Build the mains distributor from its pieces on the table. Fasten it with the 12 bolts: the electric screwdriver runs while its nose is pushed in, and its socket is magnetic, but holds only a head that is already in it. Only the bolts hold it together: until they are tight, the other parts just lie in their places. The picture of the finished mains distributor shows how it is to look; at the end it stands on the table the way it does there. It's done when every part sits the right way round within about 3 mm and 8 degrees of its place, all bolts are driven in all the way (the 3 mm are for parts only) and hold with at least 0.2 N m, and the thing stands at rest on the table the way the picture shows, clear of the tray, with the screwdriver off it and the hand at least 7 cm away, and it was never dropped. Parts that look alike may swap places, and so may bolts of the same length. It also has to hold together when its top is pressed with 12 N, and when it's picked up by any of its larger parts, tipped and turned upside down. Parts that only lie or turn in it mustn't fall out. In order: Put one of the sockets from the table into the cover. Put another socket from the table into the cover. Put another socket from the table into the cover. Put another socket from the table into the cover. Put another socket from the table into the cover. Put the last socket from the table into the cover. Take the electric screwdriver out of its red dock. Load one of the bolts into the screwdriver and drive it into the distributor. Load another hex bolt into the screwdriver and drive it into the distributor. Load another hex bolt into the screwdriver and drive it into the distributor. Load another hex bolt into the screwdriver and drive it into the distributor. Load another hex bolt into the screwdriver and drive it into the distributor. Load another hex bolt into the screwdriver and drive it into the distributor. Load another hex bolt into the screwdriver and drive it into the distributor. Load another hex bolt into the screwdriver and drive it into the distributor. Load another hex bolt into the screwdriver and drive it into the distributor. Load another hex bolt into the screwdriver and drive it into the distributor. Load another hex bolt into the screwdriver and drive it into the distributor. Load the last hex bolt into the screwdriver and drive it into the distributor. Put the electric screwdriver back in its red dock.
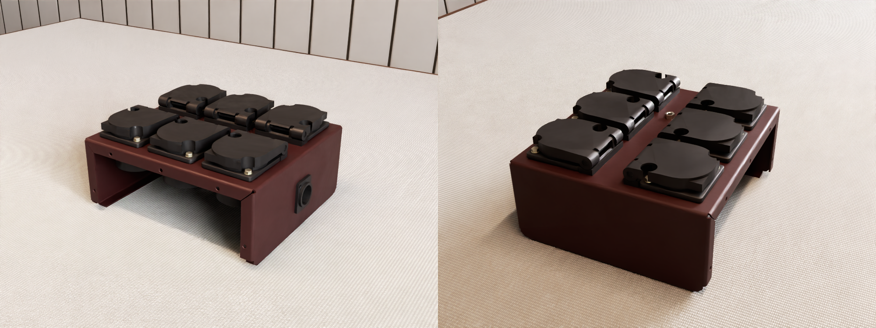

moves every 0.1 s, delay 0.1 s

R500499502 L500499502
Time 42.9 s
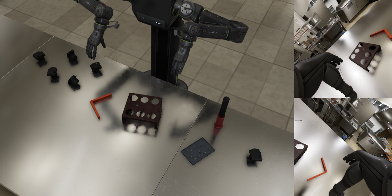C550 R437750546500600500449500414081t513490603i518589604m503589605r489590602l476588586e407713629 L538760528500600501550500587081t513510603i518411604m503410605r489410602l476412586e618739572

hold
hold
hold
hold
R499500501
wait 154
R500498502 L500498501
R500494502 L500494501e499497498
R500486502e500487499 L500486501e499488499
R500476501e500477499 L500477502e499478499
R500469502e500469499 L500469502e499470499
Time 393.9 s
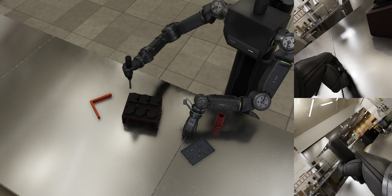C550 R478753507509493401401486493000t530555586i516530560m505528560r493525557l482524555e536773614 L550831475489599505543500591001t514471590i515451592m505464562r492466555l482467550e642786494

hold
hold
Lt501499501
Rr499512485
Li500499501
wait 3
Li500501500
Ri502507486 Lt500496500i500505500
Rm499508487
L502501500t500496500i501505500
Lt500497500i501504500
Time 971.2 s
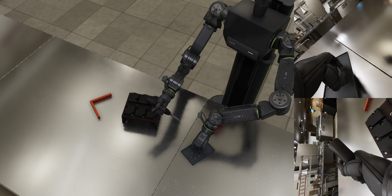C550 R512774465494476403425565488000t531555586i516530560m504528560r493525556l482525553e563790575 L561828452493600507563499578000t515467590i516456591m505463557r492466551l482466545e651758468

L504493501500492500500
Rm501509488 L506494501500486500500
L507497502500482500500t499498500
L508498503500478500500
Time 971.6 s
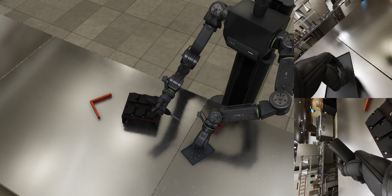C550 R512774465494476403425565488000t531555586i516530560m505528560r493525556l482525553e563790575 L562827451493600506557499582000t515467590i516456591m505463557r492466551l482466545e651758468

L508499503500477500500i500503499
L508499502500476500500
Rm500509489 L508499502500476500500
L509499502499475500500t501498499e487501506
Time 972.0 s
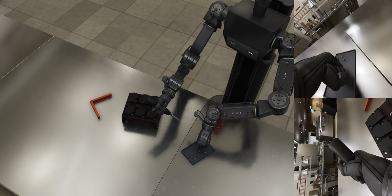C550 R512774465494476403425565488000t531555586i516530560m505528560r493525556l482525553e563790575 L564826452492600504534499594000t514467591i516456592m505463557r492466551l482466545e650760469

L509499502499475500500e484495505
L508499502500476500500e481489504
Rm499509489 L508499502500476499500e479486504
Rl498510484 L508499502500476499500e477482505
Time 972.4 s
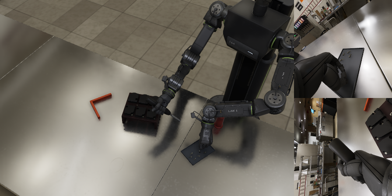C550 R512774465494476403425565488000t531555586i516530560m505528560r493525556l482525553e563790575 L567826452490600501506499600000t514467591i516456592m505463557r492466551l482466545e646760470

L508499502500476499500e474477505
L508498502500476500500e473473507
Rl499510484e497499500 L509498501500476500500e472473508
L509497500500475500500e473475510
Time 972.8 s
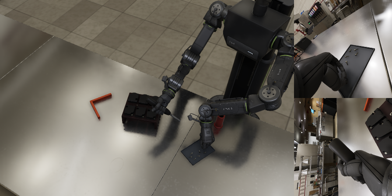C550 R512774465494476403425565488000t531555586i516530560m504528560r493525556l482524553e563790575 L569827453491600499478499598000t515467591i516456592m505463557r492466551l482466545e638753472

L509498501500476499500e474480512
Rt497505496 L508498501500477499500e476485514
L507499502500480499500e479490513
L505501502500484500500
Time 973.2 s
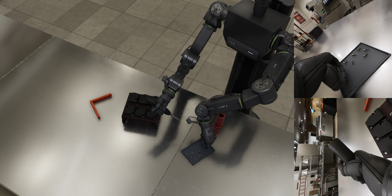C550 R512774465494475403425565488000t530555586i516530560m504528560r493525556l482525553e562790576 L572826452492600496452499588000t515467591i516456592m505463557r492466551l482466545e631745475

Rl500510484 L504503501500489500500e487500510
Rm500509488e498498499 L503507501500493500500
L502508501e491504508
hold
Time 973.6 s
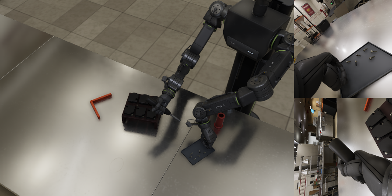C550 R512773465494475403425565488000t530555585i516530560m504528560r493525556l482525553e562789576 L573827452492600495439499579000t515467591i516456592m505463557r492466551l482466545e627743478

L501502501t500499499i500501499
Lt500499500i500501500
L501500501t500501500i500499500
Rt499504498m501509489 Lt500502500i500498500
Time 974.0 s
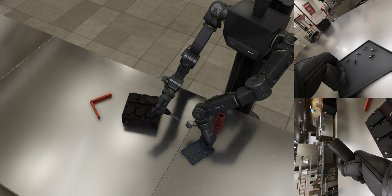C550 R512774465494476403425565488000t530555585i516530560m504528560r493525556l482525553e562789576 L573829452493600495438499579000t515467591i516456592m505463557r492466551l482466545e625744479

Lt500503500i500497500
Lt500505500i499494500m500500502r500500501l500500501
Rl499510484 Lr500500502l501501502
Lt500502500m500500502r500500504l500501503
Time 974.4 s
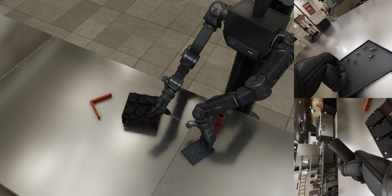C550 R512774465494476403425565488000t530555585i516530560m505528560r493525556l482525553e562789576 L573830452493600495438499579000t514470591i516452592m505463558r492466551l482466546e625744479

Rm500509489 Lm500500502r500501502l500501502
Lm500500502r500500502l500501502
Lm500500502
Lm500500502r500500501
Rm499509489 Ll500500501
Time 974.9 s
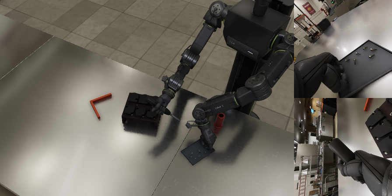C550 R512774465494476403425565488000t530555585i516530560m505528560r493525556l482525553e562789576 L573830452493600495438499579003t514472591i515449592m505464562r492466555l482468549e625744479

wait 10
Rm500509488
L501496501500501500500
L501490501500502500500
L501486501501506500500
L501488500503511501500
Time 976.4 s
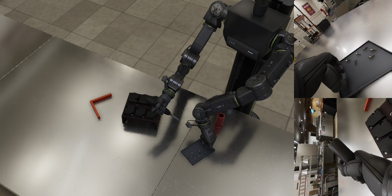C550 R512774465494475403425565488000t530555585i516530560m504528560r493525556l482525553e562789576 L573828452493600495439499580003t514472591i515449592m505464562r492466555l482468550e626743478

Rt498505497 L501493500504517501500
Rm501509489 L501496499505521501500
L501497499505524501500e514489489
L501497499505524502500
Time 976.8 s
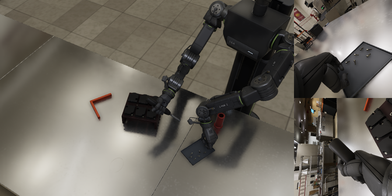C550 R512774465494475403425565488000t530555585i516530560m505528560r493525556l482525553e562789576 L573826452491600501456495590003t514472591i515449592m505464562r492466555l482468550e630739475

L501497499505525502500
L501497499505524502500e522500486
Re498502498 L500497499505525502500e525505486
Rm500509489 L500497499505524502500e527510486
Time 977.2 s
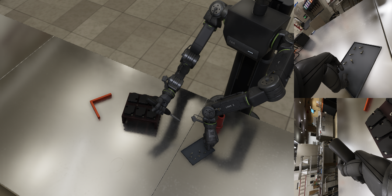C550 R512774465494475403425565488000t530555585i516530560m505528560r493525556l482525553e562789576 L573825452491599510483489598003t514472591i515449592m505464562r492466555l482468550e635736470

L500496499505525502500
Rm499509489 L500498500505525502500
L500498499505525502500
L499498499505524502500
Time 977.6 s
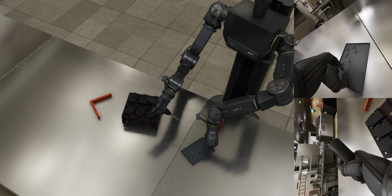C550 R512774465494475403425565488000t530555585i516530560m505528560r493525556l482525553e562790576 L573824452493598518512483598003t514472591i515449592m505464562r492466555l482468550e644738466

L500498499504524502500
L499498499504524502500
L499498500504525503500e510500497
L500498499503525503500
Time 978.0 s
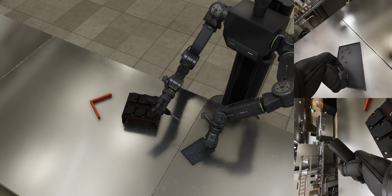C550 R512774465494476403425565488000t530555585i516530560m504528560r493525556l482525553e562790576 L573824451497597524539479590003t514472591i515449592m505464562r492466555l482468550e649738464

L500498500502525503500
L500499500502525503500
L500499500502525503500
Ri502507485 L499499500501525503500
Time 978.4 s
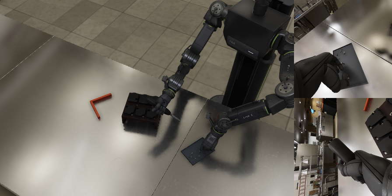C550 R512774465494476403425565488000t530555585i516530560m504528560r493525556l482525553e562789576 L573824451502596527564478574003t514472591i515449592m505464562r492466555l482468550e652738463

L499499501500525503500
L499499501500525504500
L500500501500525504500
Rm500509488 L500500500499525504500
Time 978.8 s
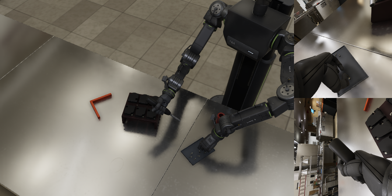C550 R512774465494476403425565488000t530555585i517530560m504528560r493525556l482525553e562789576 L572824451506596527583480552003t514472591i515449592m505464562r492466555l482468550e654741463

L500500501499525504500
L500500501498525505500
L500501501498525505500
L500501501498524505500
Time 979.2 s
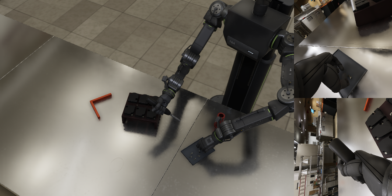C550 R512774465494476403425565488000t530555585i517530560m504528560r493525556l482525553e562789576 L572824451509597524595485527003t514472591i515449592m505464562r492466555l482468550e656746463

L500501501498524505500
L500501502498525505500
L500501502498525505500
Ri501507486 L500501502498525505500
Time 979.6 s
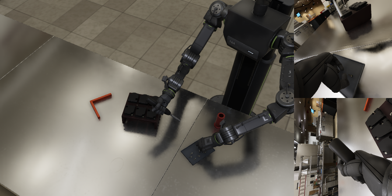C550 R512774465494476403425565488000t530555585i517530560m504528560r493525556l482525553e562789576 L572825450509598519600491499003t514472591i515449592m505464562r492466555l482468550e656752465

L500500501498525505500
Rm501509489 L500500501498525505500
L500500501498524505500
L500500501498523505500
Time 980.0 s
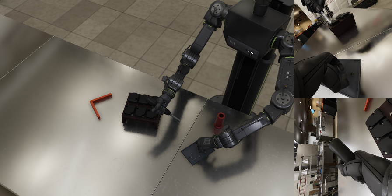C550 R512774465494476403425565488000t530555585i516530560m505528560r493525556l482525553e562789576 L572825450508599514596496471003t514472591i515449592m505464562r492466555l482468550e652756467

L501500501499519504500
Rm500509489 L501500502499515503500
Rt498506497 L501500502499510502500
hold
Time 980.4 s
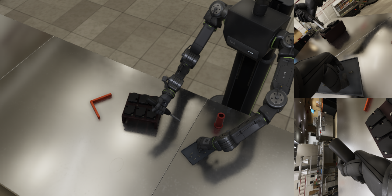C550 R512774465494476403425565488000t530555585i516530560m505528560r493525556l482525553e562789576 L571826450506599512587500451003t514472591i515449592m505464562r492466555l482468550e646759470

hold
Rm499509489
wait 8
Rm500509489
hold
hold
hold
L502499503
L504500506500498500500e507498495
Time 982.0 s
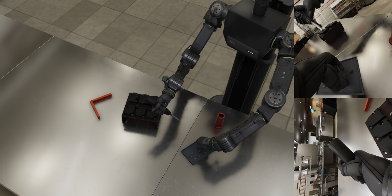C550 R512774465494476403425565488000t530555586i516530560m504528560r493525556l482525553e562789576 L571826450506599511586500449003t514472591i515449592m505464562r492466555l482468550e645759471

L507502508500497500500
L507504508
L507506507500498500500
L504507505
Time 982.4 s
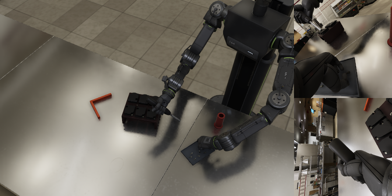C550 R512774465494475403425565488000t530555586i516530560m504528560r493525556l482525553e562790576 L573827452506599511587500451003t514472591i515449592m505464562r492466555l482468550e649758469

L502506503
L501504502
Rm501509489 L501502501
L501502501
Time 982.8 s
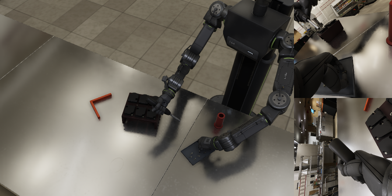C550 R512774465494476403425565488000t530555586i516530560m505528560r493525556l482525553e562790576 L574829452506599511587500451003t514472591i515449592m505464562r492466555l482468550e650759469

Rt498505496
hold
Ri502507486r498512487l498510484 Li500501500
Rm500509489
hold
Rl499510484
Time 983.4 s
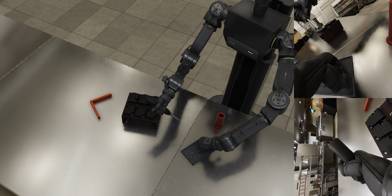C550 R512774465494476403425565488000t531555585i517530560m504528560r492525556l482525553e562790576 L574830452506599511587500451002t515472590i515450591m505464562r492466555l482468550e649760469

Rt499505497m499509489
hold
Rr499512487
hold
Ri501507486 L502500502
Rl500510484 Lt500496500i501504500
Rt498505498 Li501505500
hold
Lt500497500i500504500
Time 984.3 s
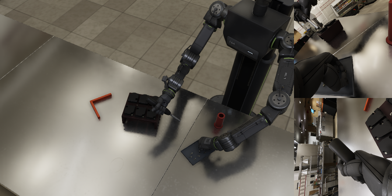C550 R512774465494476403425565488000t531555585i517530560m504528560r493525556l482525553e562790576 L574830452506599511587500451000t515468590i516454591m505464562r492466555l482468550e650760469

Rl499510484 Li500504500
Lt500502500i500501500
Lt500499499i500501499
Lt501497498i501503498m500500498r500500498l501499498
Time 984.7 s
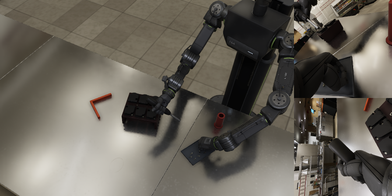C550 R512774465494476403425565488000t531555586i517530560m504528560r493525556l482525553e562790576 L574830452506599511587500451000t514468590i516456591m505464562r492466555l482468550e650760469

Rm500509488 Lm500500497
Lt501496498r500500497l501500498
Li500504498m500500497l500500498
Lr500500498l500500498
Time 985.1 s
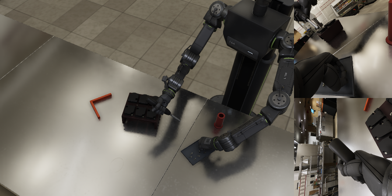C550 R512774465494476403425565488000t531555586i517530560m504528560r493525556l482525553e562790576 L574830452506599511587500451000t515467589i516456591m505464559r492466553l483467548e650760469

Lt500498500i500503499m500500497r500500498l500500498
L501498501r500500498l500500498
L501496501m500500498r500499498
Rt498506496 L501494501i500502499m500499498l500499499
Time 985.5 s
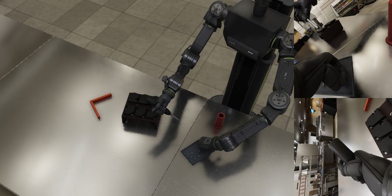C550 R512774465494476403425565488000t531555586i517530560m504528560r493525556l482525553e562790576 L574830452506599511587500451000t515467590i516456591m505463556r492466550l482467545e650760469

Rm501509489 L500493502t500498499m500499499
L500492502
Lm500500501
Lt500499499r500500501l500500501
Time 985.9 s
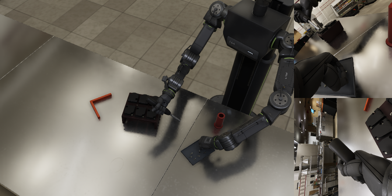C550 R512774465494476403425565488000t531555586i517530560m505528560r493525556l482525553e562790576 L574828452506599511587500451000t515467590i516456591m505463555r492465549l482466545e650759468

Rm500509489
Lt500498499m500500501
hold
hold
Rm499509489
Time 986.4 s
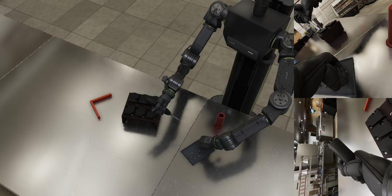C550 R512774465494476403425565488000t531555586i517530560m505528560r493525556l482525553e562790576 L574828452506599511587500451000t515467590i516456591m505463556r492465550l482466546e651759468

hold
hold
hold
hold
Rt497505497
hold
hold
hold
hold
Rm500509489
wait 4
Rt498505497
hold
hold
hold
Lt500498500
Rt499505497m501509489
hold
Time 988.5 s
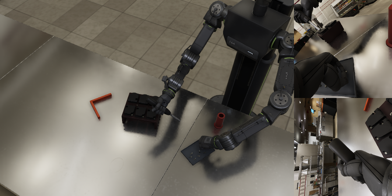C550 R512774465494476403425565488000t530555586i516530560m504528560r493525556l482525553e562790576 L574828452506599511587500451000t515467590i516456592m505463556r492465550l482466546e651759468

hold
hold
hold
hold
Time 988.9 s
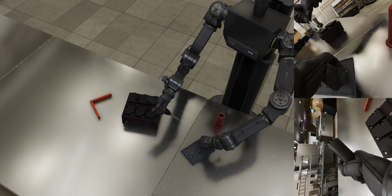C550 R512774465494476403425565488000t530555586i516530560m505528560r493525556l482525553e562790576 L574828452506599511587500451000t515467590i516456592m505463556r492465550l482466546e651759468

Rm500509489
hold
hold
Rm499509488
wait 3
L501497502
L500490503500498500500
L499485504501495500500
L496485506502489501500
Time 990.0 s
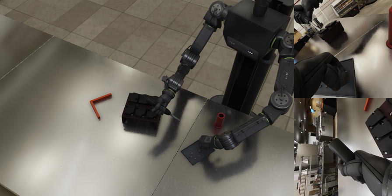C550 R512774465494476403425565488000t530555586i516530560m504528560r493525556l482525553e562790576 L574826452506599511588500452000t515467590i516456592m505463556r492465550l482466546e651758468

Rm500509489 L494489508503483501500
L492492509504479501500
L490493510505477501500e510492495
L491494510505476501500
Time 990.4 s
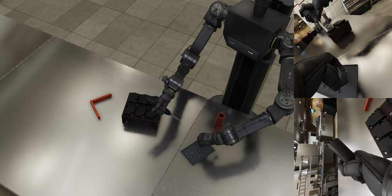C550 R512774465494476403425565488000t530555586i516530560m504528560r493525556l482525553e562790576 L571823455503599515595502470000t515467590i516456592m505463556r492465550l482466546e656756466

L491494511505475501500
Rt498505497 L492494511505475501500
L492494512505476501500
L491493512505476501500
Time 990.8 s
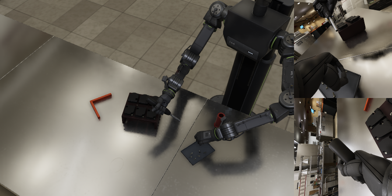C550 R512774465494475403425565488000t530555586i516530560m504528560r493525556l482525553e562790576 L568821458497598521600503498000t515467590i516456592m505463556r492465550l482466546e659752464

L491493512505476501500
L491493512505476502500e490473498
L492493511506476502500
L493494511507477503500
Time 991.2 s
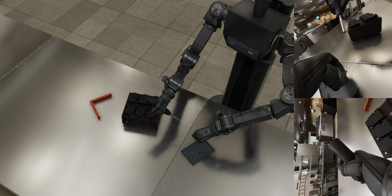C550 R512774465494476403425565488000t530555586i516530560m504528560r493525556l482525553e562790576 L564819461489596525597504526000t515467590i516456592m505463556r492465550l482466546e658746462

L493495511509477503500
L494496510509477504500
L494496508510477504500i501503498
L495495507510477505500
